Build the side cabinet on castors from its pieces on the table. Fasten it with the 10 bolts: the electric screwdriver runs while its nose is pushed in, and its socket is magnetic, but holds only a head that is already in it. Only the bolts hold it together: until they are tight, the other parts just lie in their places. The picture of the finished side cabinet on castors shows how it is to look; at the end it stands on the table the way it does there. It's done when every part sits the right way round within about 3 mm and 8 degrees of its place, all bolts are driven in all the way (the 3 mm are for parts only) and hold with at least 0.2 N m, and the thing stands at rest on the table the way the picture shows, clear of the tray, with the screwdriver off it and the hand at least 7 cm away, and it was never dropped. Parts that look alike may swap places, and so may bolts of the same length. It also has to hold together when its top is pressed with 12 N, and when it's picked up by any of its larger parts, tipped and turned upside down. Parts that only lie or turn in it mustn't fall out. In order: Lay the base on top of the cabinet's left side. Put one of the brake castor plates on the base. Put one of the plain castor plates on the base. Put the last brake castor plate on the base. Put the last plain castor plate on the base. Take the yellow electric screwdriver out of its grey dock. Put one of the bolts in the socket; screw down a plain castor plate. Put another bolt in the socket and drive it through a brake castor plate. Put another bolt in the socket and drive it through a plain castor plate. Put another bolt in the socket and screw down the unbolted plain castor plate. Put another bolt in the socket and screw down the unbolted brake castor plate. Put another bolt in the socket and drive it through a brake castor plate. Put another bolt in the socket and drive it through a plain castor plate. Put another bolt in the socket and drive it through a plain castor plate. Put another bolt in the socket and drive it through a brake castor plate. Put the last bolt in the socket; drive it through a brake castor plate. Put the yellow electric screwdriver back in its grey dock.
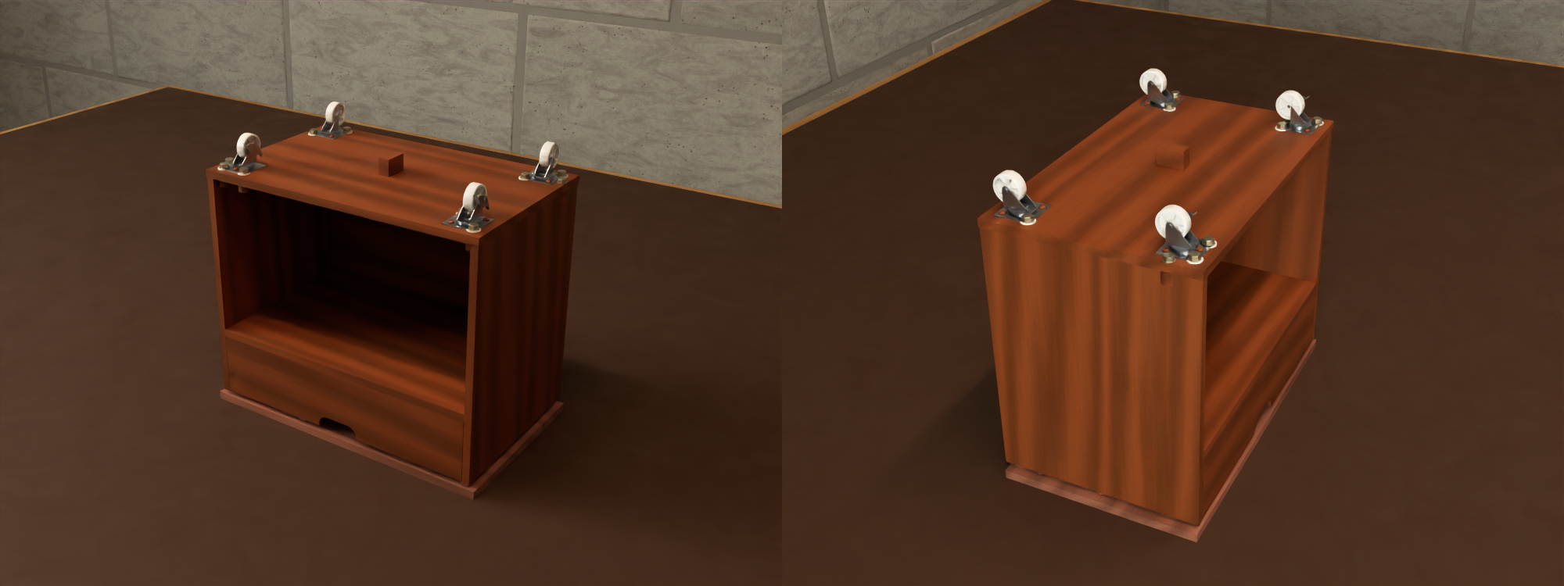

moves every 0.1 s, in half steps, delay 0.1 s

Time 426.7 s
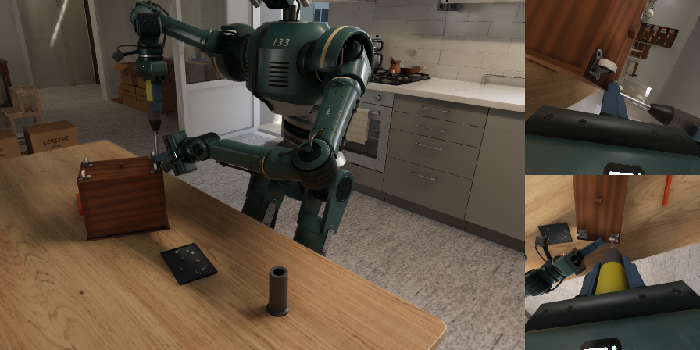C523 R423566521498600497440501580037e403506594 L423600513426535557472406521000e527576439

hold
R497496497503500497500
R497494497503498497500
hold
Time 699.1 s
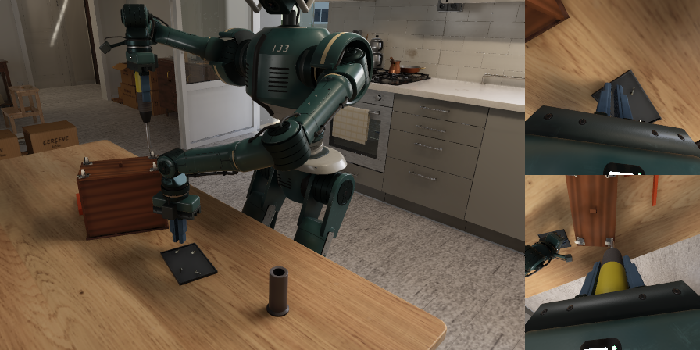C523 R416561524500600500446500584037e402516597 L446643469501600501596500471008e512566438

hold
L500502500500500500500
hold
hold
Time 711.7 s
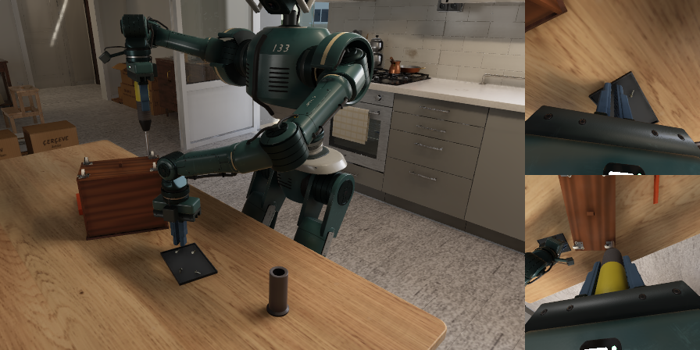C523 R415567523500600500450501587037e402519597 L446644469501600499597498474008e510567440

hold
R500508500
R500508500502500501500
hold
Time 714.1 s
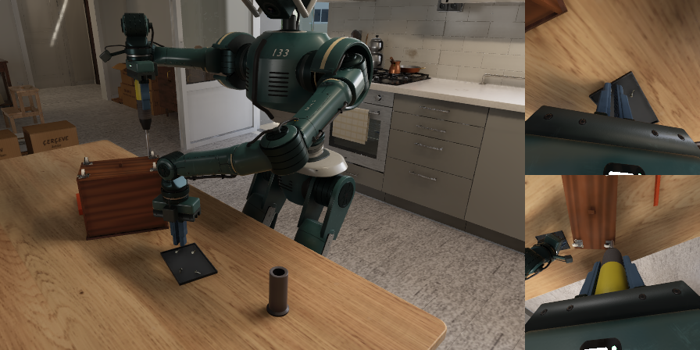C523 R415566524500600500446500584037e399536593 L446644469502600499597498474008e511568439

hold
hold
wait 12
R498498499e501490503
R498500499 Le500498500
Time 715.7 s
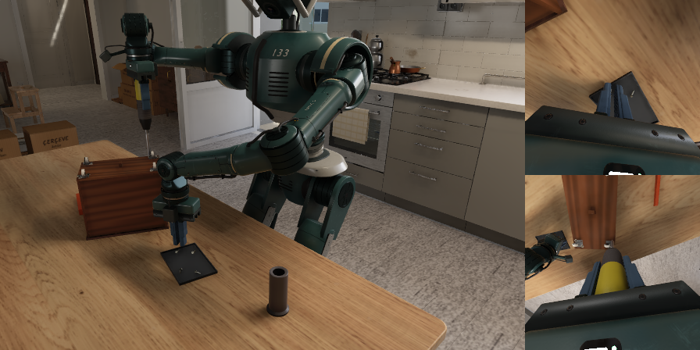C523 R415566524500600500446500584037e399536593 L446645469502600499597498474008e510568439

R498502499
R500498500e501506498
hold
L500500500
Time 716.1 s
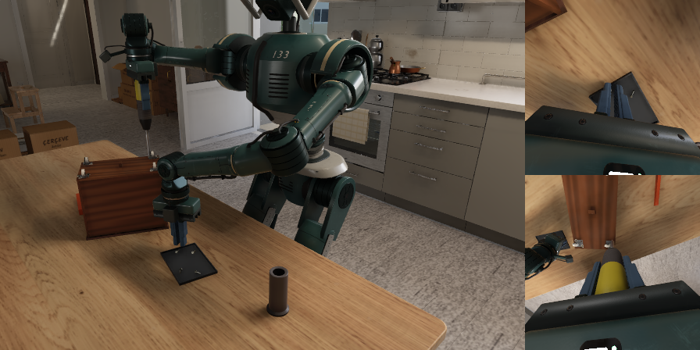C523 R415566524500600500446500584037e399535593 L446645470502600499597498474008e510569439

hold
hold
R500498500500500500500
hold
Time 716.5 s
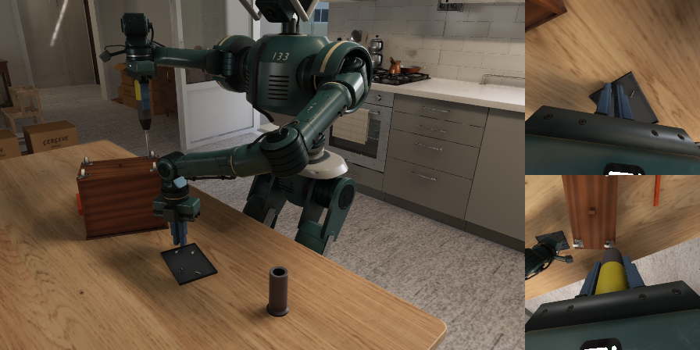C523 R415566523500600500446500584037e399535593 L446645469502600499597498474008e511569438

hold
R501498503
Re502490507
R499498502
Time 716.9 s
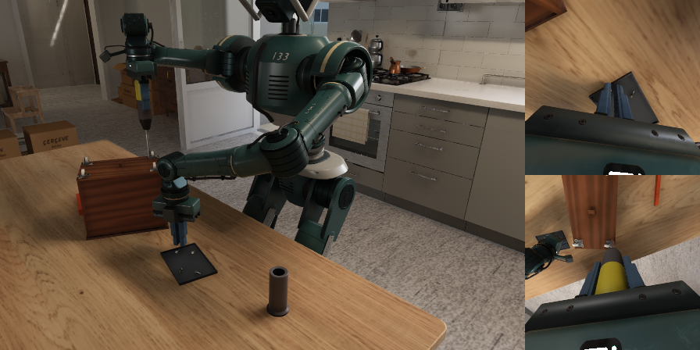C523 R415566524500600500446500584037e399535593 L446645469502600499597498474008e511569438

R497498501e503488505
R496500499
R499500497
R500500500
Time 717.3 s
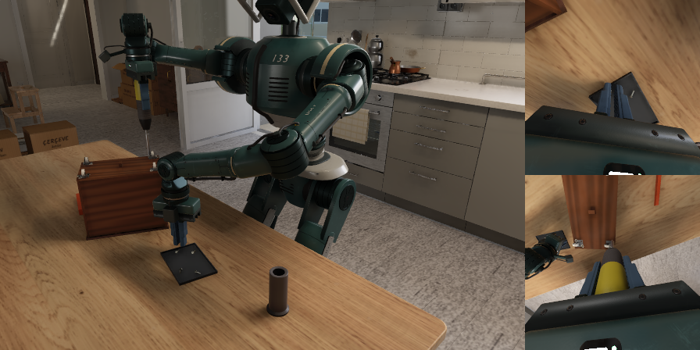C523 R415566524501600500446501584037e400533594 L446645470502600499597498474008e511570438

R499500502
hold
R499500502
hold
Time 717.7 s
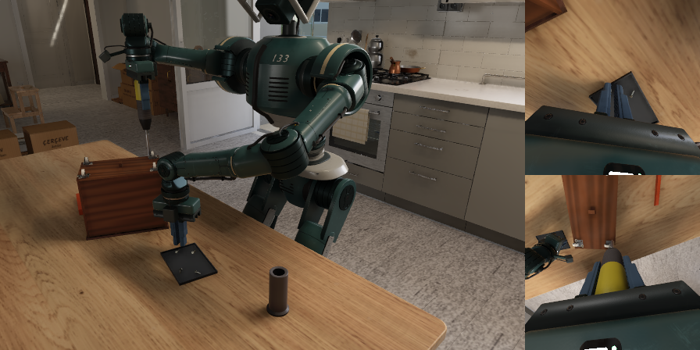C523 R415566524501600500446501584037e400533594 L446645469502600499597498474008e511570438

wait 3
R497500501
R495500503
R497500501
R501500498
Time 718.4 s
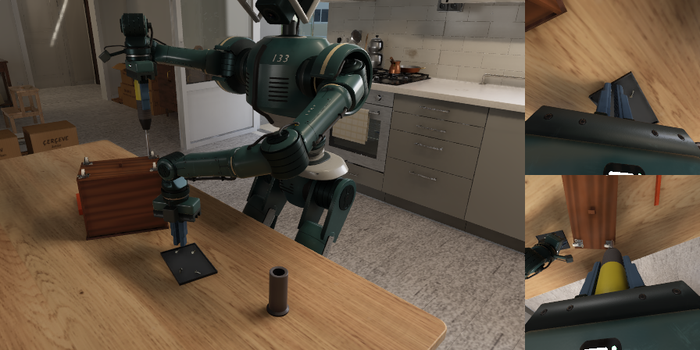C523 R415566524501600499446501584037e400533594 L446645469502600499597498474008e511570438

R502498501
R501498504
R499498504
R497498501
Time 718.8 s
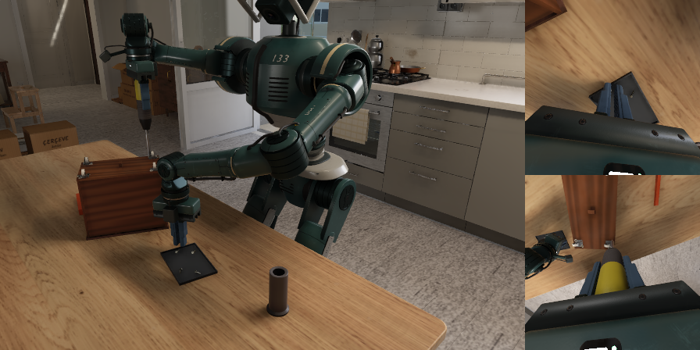C523 R415566524500600499446501584037e400533595 L446645469502600499597498474008e511570438

hold
R498498499
hold
hold
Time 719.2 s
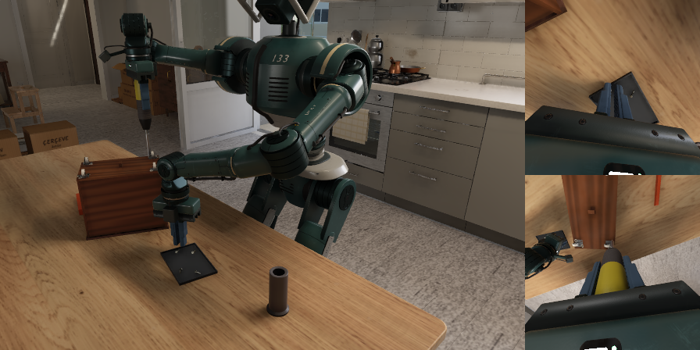C523 R415566524501600500446501584037e400533594 L446645470502600499597498474008e511570438

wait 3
R496498499
Re502488501
R500498500
R501498503e503488505
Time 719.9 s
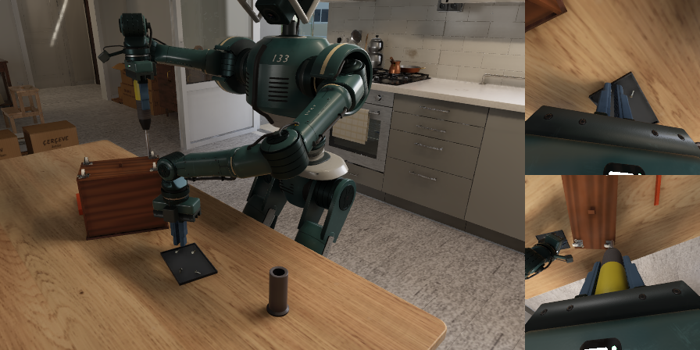C523 R415566524501600500446501584037e400532594 L446645470502600499597498474008e511570438

R499498502
R497498501
R498498499
hold
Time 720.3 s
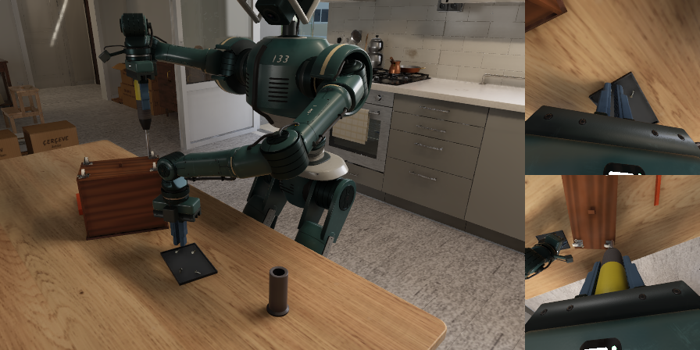C523 R415566524501600499446501584037e400531595 L446645470502600499597498474008e511570438

hold
hold
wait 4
R498502499
R498506499
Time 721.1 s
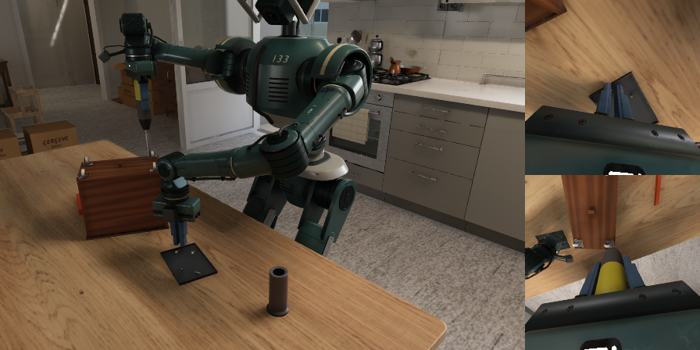C523 R415566524501600500446501584037e400531595 L446645469502600499597498474008e511570438

R498508499
R498508499
hold
hold
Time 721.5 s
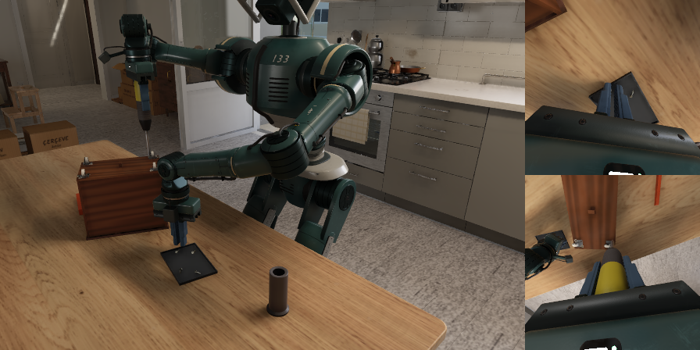C523 R415567524501600500446501584037e400531595 L446645470501600499597498474008e511570438

hold
R498506499
R498506499499502502500
hold
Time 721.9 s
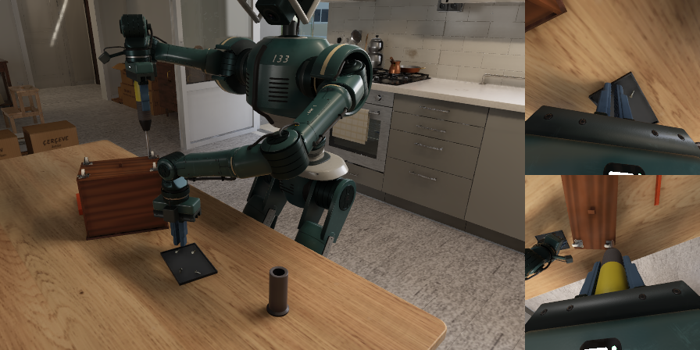C523 R415567523501600500447501584037e400531595 L446645470502600499597498474008e511570438

R497506501
hold
R498506499
R498506499501502503500
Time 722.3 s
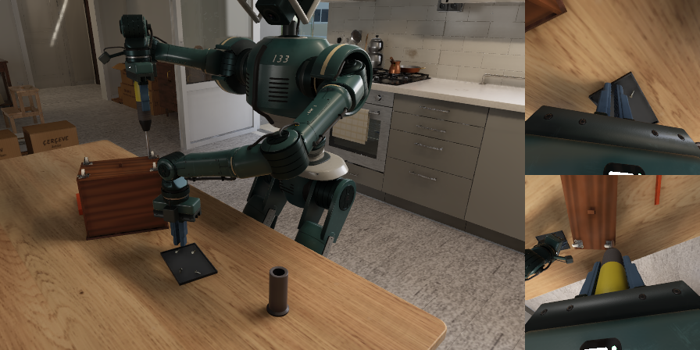C523 R415567524501600500447501585037e400531595 L446645470501600499597498474008e511570438

hold
hold
R497506501
hold
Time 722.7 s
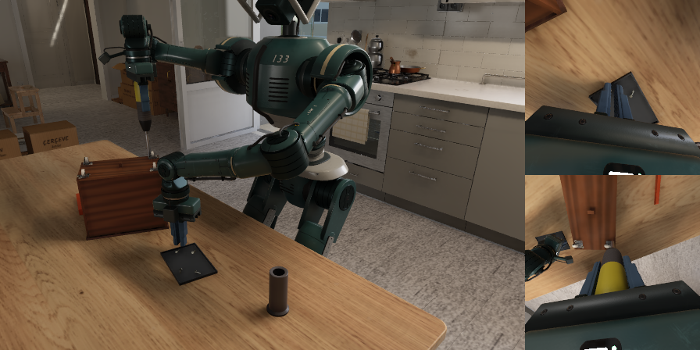C523 R415567523501600500448501585037e400531595 L446645470501600499597498474008e511570438

hold
R498506499
hold
R498506499499502502500
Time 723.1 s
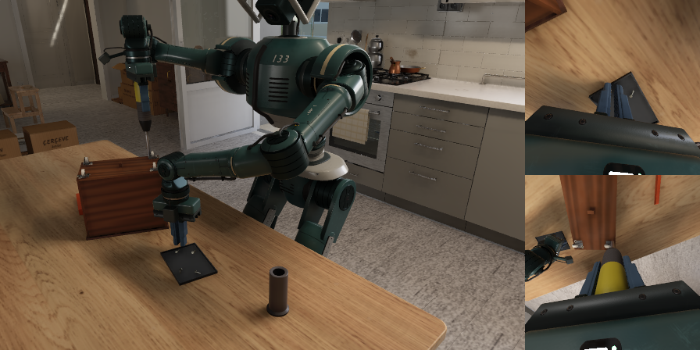C523 R415567523501600500448501585037e400531595 L446645470501600499597498474008e511570438

R497506501
hold
R498506499
hold
